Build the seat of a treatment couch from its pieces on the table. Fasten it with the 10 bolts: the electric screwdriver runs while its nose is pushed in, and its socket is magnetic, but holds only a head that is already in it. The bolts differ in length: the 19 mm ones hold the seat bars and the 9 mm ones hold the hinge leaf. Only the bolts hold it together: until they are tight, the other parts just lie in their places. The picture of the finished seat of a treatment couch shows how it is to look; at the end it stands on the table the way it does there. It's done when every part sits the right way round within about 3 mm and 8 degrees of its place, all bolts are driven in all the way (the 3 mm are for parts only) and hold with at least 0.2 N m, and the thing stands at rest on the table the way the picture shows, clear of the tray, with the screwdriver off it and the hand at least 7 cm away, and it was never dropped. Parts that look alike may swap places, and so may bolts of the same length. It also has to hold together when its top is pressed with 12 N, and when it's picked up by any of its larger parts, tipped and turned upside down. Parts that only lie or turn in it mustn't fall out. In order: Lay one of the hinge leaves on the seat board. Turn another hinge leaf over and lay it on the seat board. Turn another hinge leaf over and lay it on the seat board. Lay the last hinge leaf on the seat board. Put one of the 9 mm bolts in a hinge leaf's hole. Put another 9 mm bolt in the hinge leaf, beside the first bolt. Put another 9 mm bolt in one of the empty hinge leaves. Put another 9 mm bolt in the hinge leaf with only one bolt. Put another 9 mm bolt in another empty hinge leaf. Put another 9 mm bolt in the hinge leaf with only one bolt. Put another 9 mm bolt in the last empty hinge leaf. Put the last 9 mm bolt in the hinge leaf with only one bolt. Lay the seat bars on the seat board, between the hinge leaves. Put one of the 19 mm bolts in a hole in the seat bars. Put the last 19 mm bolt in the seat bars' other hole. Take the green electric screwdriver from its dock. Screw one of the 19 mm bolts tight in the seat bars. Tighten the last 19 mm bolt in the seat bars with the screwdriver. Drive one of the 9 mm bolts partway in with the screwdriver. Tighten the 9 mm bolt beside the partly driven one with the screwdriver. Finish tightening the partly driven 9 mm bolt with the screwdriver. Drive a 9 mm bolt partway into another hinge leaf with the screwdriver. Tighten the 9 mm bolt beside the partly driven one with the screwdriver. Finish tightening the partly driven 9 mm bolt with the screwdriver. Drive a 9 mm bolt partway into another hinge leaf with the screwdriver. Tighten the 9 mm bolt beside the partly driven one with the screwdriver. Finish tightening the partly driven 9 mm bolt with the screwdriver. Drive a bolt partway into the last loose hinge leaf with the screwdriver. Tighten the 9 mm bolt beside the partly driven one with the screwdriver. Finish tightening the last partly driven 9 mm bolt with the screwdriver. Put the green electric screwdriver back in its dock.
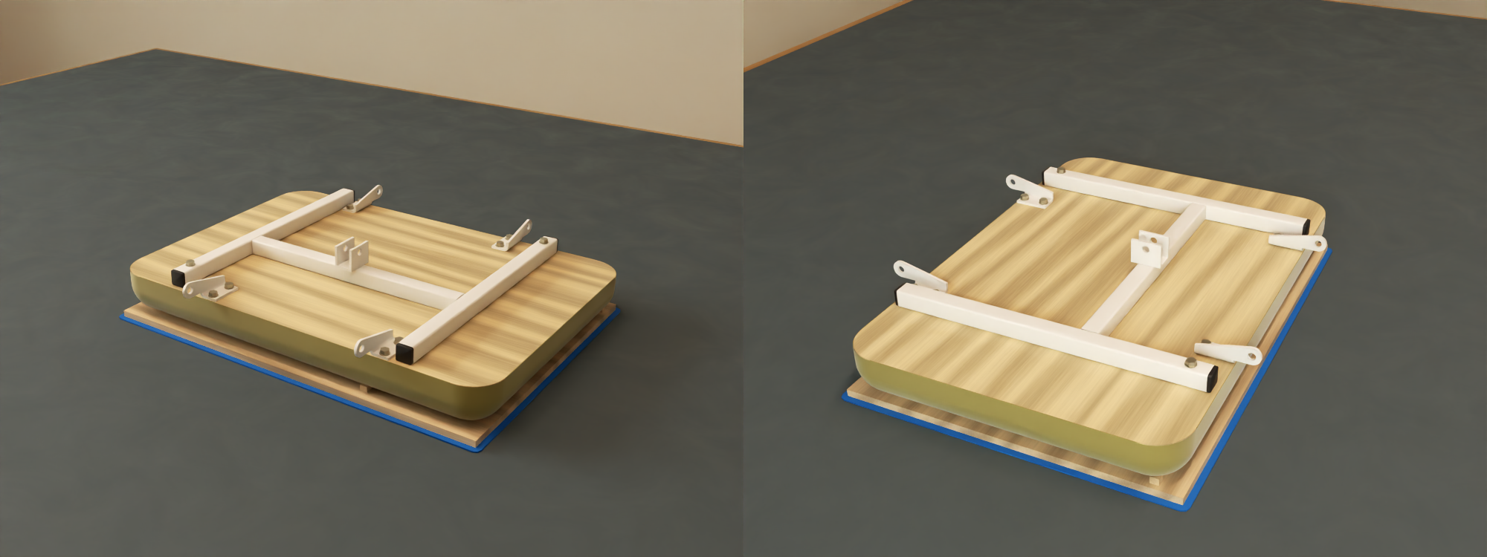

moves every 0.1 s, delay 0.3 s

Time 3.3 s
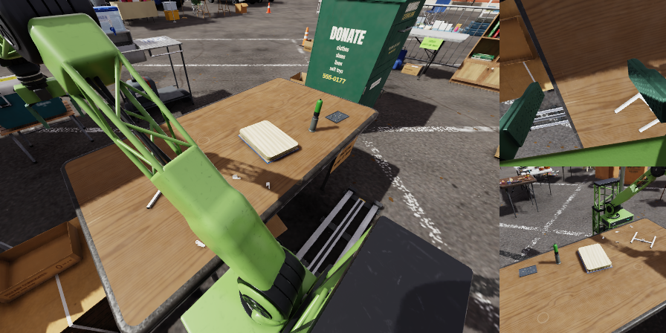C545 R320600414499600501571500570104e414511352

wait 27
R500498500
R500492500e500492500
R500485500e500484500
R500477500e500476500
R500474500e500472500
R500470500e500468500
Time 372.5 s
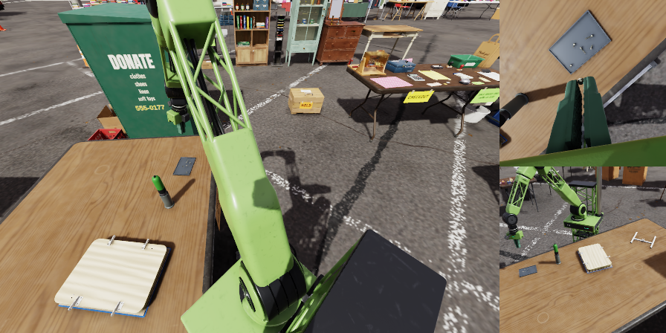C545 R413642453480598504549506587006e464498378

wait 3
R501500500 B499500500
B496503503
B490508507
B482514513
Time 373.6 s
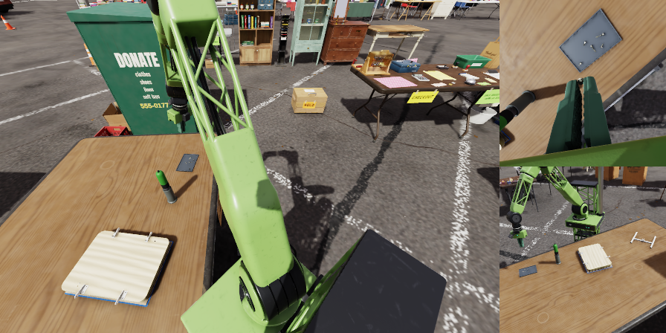C545 R413642453479598505549506587006e465498378

B456541532
B454545535
B453549537
B453551538
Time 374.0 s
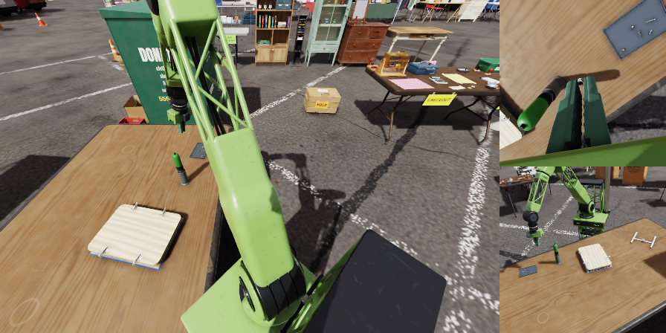C545 R413642453480598505549506587006e466498382

B454553538
B456554538
B458554537
B462552535
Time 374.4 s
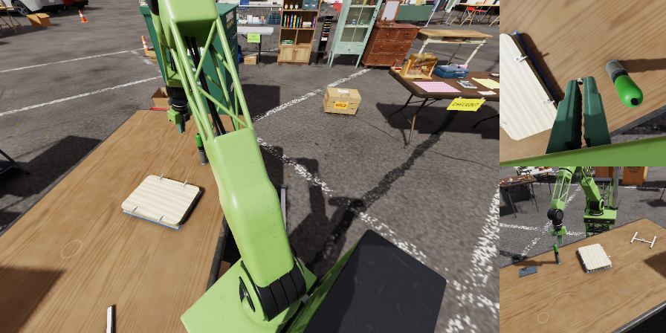C545 R413642453480598505549506587006e466498382

B466549533
B470546530
B475541526
B480535522
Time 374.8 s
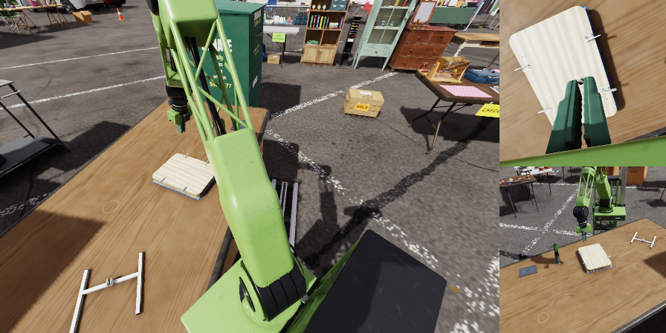C545 R413642453480598505549506587006e467498382

B484528518
B488521514
B493514509
hold
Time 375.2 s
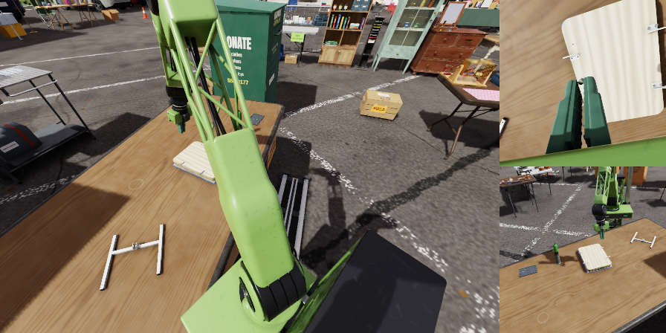C545 R413642453480598505549506587006e465498378

hold
hold
hold
hold
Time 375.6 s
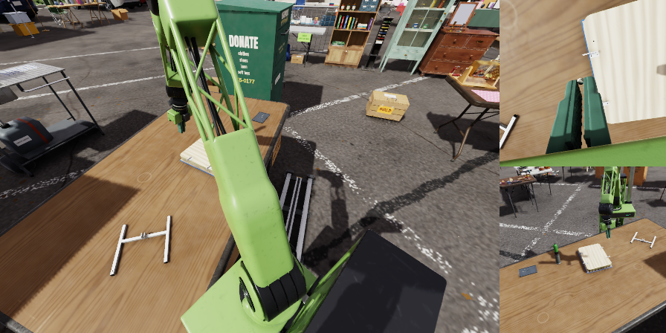C545 R413642453479598505549506587006e464498378

hold
hold
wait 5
R500501500
R500502500
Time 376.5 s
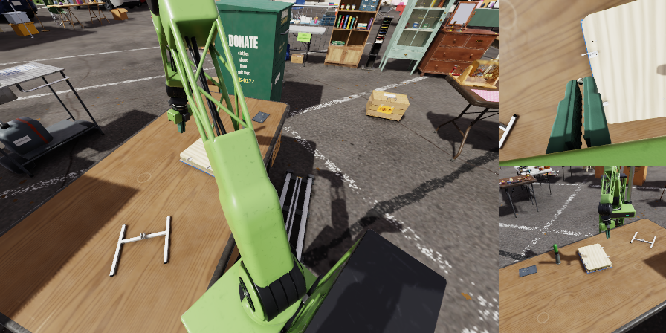C545 R413642453479598505549506587006e465498378

R500507500
R500515500
R500525500
R501534500
R501541501
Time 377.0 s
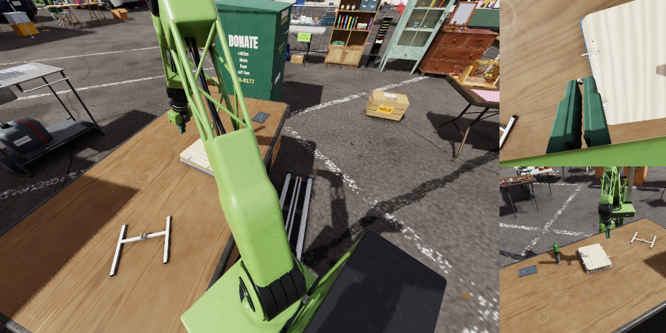C545 R413644453479598505549506587006e464499378

R501547501
R501549500
R501546499
R501541500
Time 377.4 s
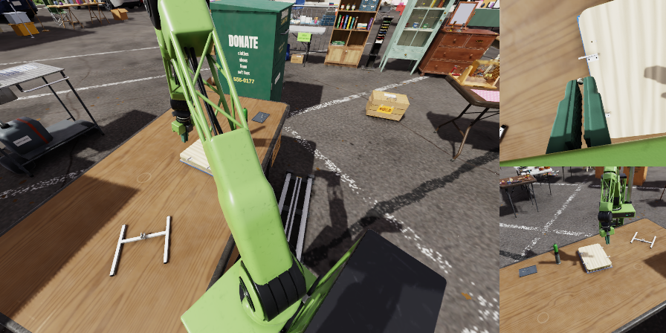C545 R413659453479598505549506587006e460505386

R500533500
R500524500
R500513499
R500505500
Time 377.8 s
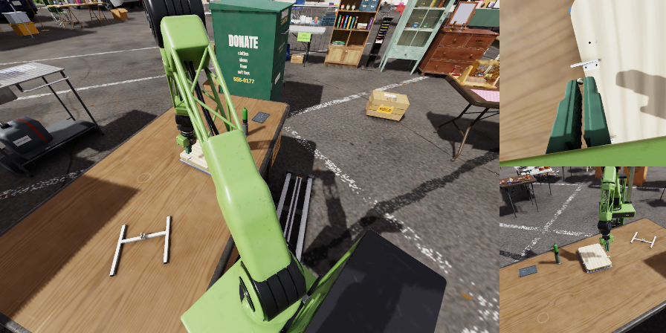C545 R414678453479598505549506587006e455516396

R500502500
R500501500
hold
hold
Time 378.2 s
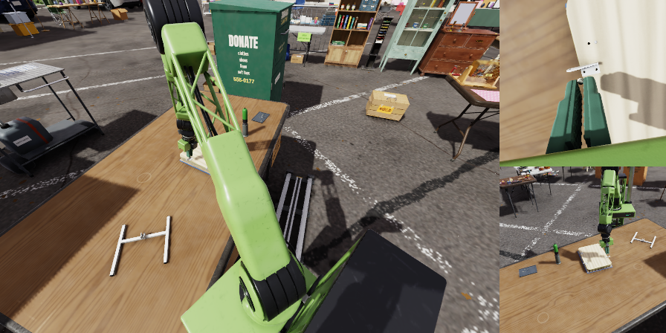C545 R414684453479598505549506587006e453521400

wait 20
R500501500
R500503500
R500508500
R500511500
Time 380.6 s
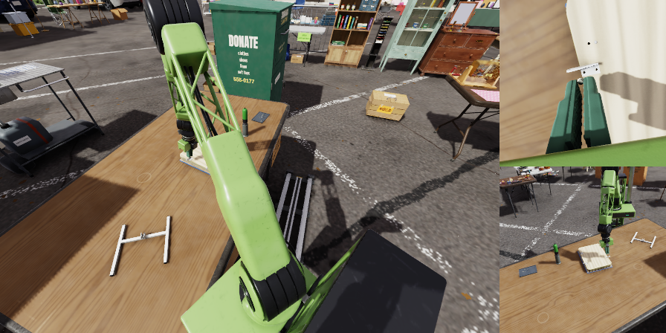C545 R414684453479598505549506587006e453521400

R500511500
R500509500
R500507500
R500506500
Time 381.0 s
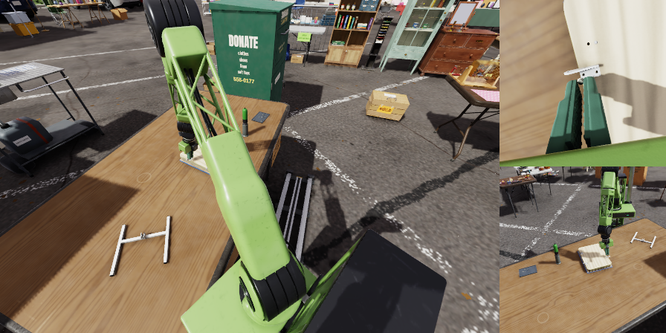C545 R414688453479598504549506587006e452524402

R500504500
R500503500
R500502500
hold
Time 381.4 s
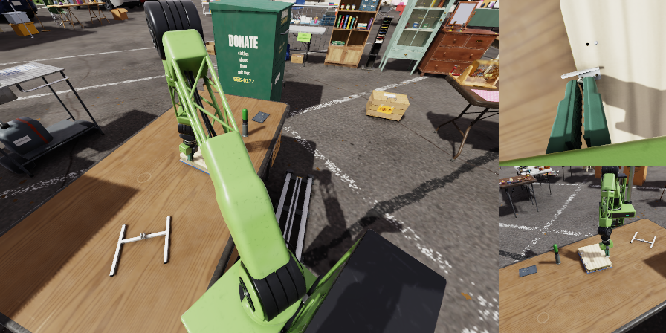C545 R414690453479598505549506587006e451525403

hold
hold
hold
hold
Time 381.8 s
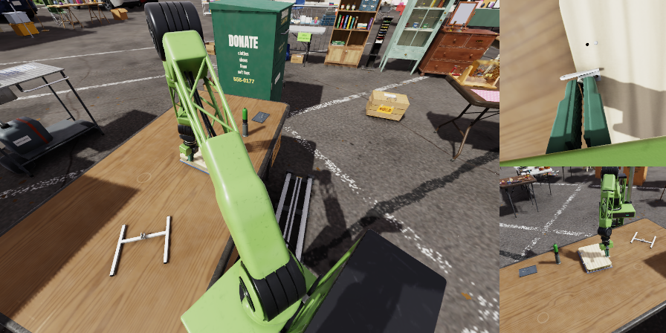C545 R414691453479598505549506587006e451526404

hold
hold
R500501500
R500502500
R500503500
R500503500
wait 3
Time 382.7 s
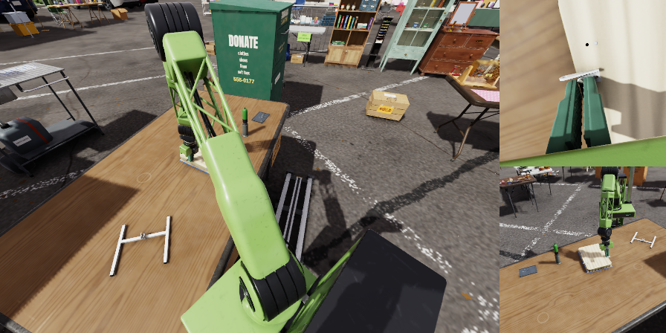C545 R414691453479598505549506587006e451526404

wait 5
R500501500
R500499500
hold
hold
R501500500
R501501500
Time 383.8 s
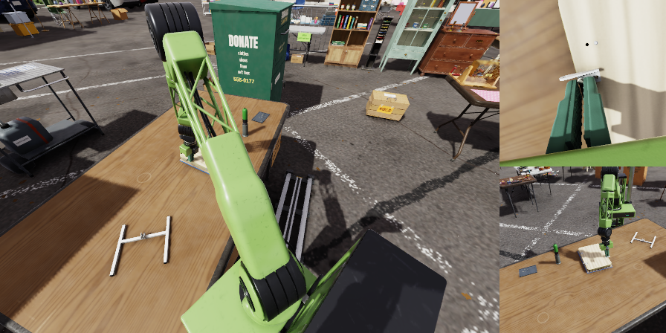C545 R414691453479598505549506587006e451526404

hold
R500502501
R500502500
hold
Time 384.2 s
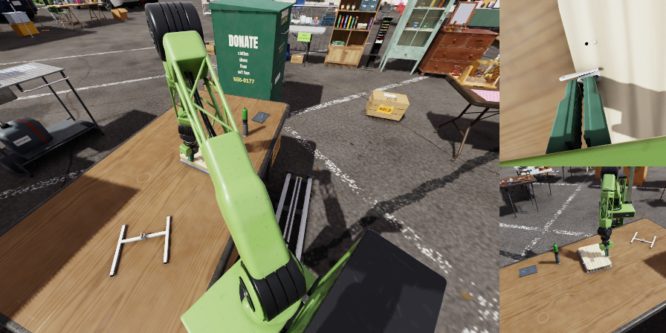C545 R414691453479598505549506587006e451526404

R500502500
hold
hold
hold
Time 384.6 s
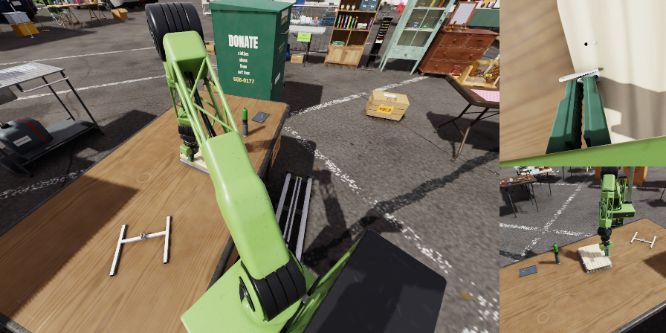C545 R414692453479598505549506587006e451526404

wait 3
R500500500
R500499500
R499499500
hold
R499501500
hold
R500502500
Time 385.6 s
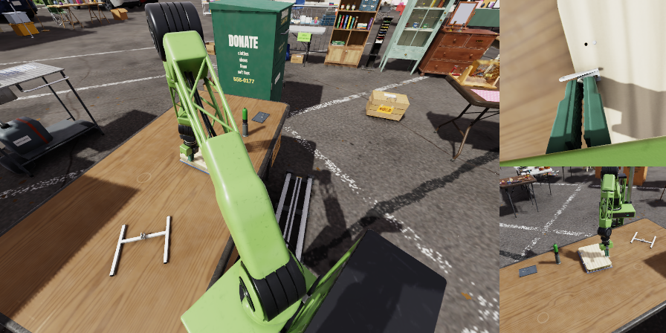C545 R414691453479598505549506587006e451526404

R500502500
hold
hold
hold
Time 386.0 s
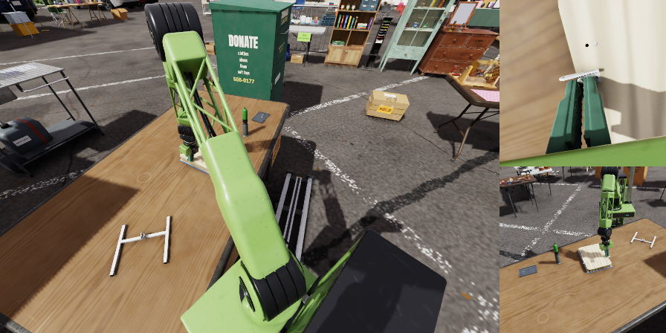C545 R414692453479598505549506587006e451526404

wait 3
R499501500500500500514
R499501500500500500504
hold
R500501500
R500500500
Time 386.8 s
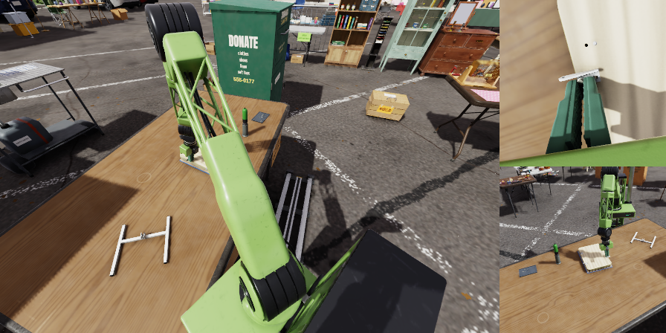C545 R413692453479598505549506587010e450526404

R501497500
R501494500
R500490500
R499488500500500500526
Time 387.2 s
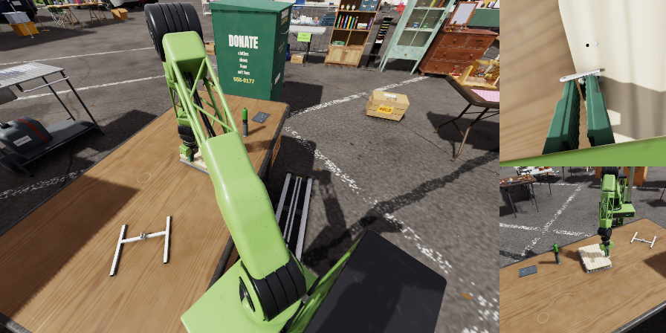C545 R413692453479598505549506587010e451526404

R500488500
R500490500
R500494501
R500497500
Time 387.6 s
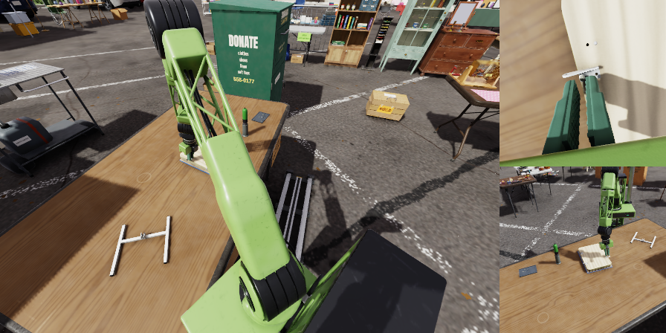C545 R413688453479598505549506587011e452524402

hold
R500500500
hold
hold
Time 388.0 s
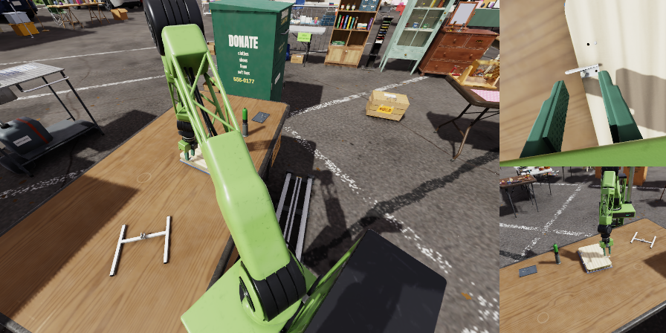C545 R414685453479598505549506587036e453522400

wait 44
R500499500
R500497500
R500489500
R500481500
R500469499
R500460499
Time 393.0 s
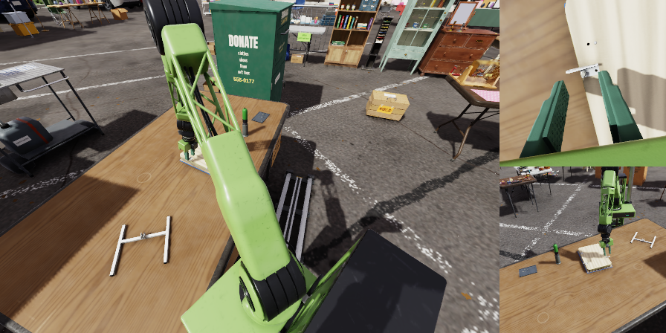C545 R414683453479598505549506587036e453520399

R500453499
R499452500
R499452501
R499453501
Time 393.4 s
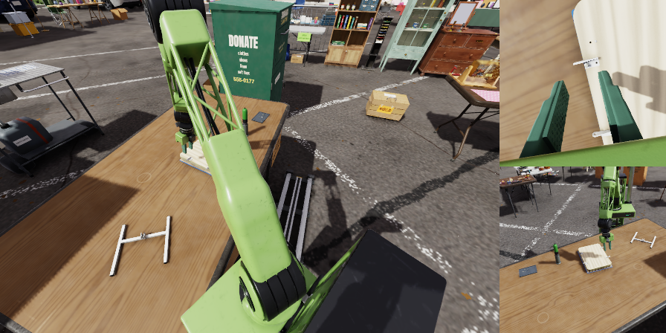C545 R414669453479598505549506587036e456513394

R500460501
R500469500
R500481501
R500490500
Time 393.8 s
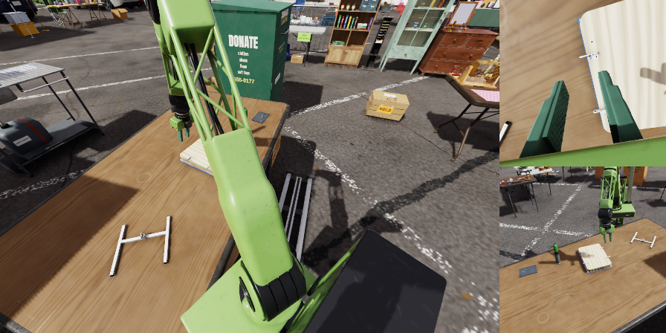C545 R413647453479598505549506587036e463500381

R500497500
hold
hold
hold
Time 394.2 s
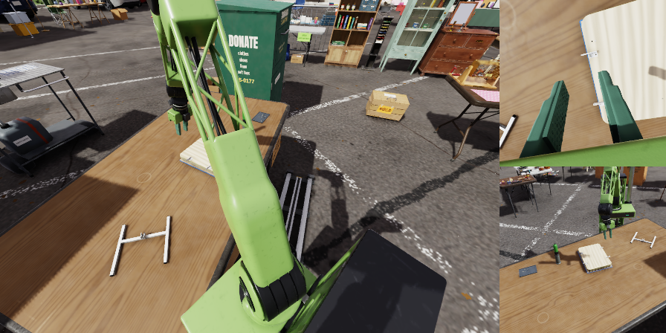C545 R413642453479598505549506587036e465498378

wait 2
B500499499
B502495495
B506488487
B511480477
B516471468
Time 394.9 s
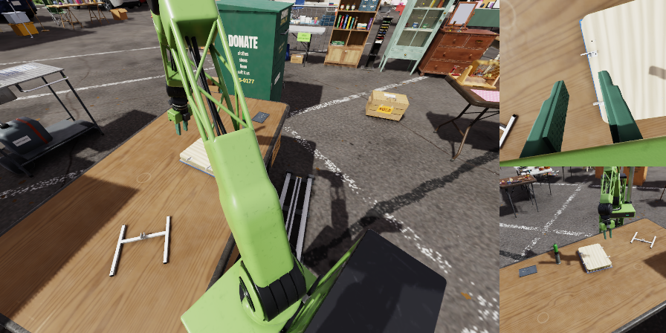C545 R413642453479598505549506587036e465498378

B520464460
R501500501 B524458452
B529453446
B535450442
